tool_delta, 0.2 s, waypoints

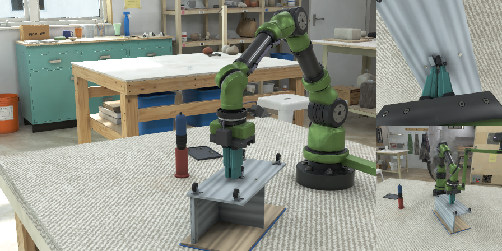R 98 398 1201, 2 100 5, 80 1 -60, 6. Camera 540, 0 23 97, 100 2 0

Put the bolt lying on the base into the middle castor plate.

R500500503500500500494
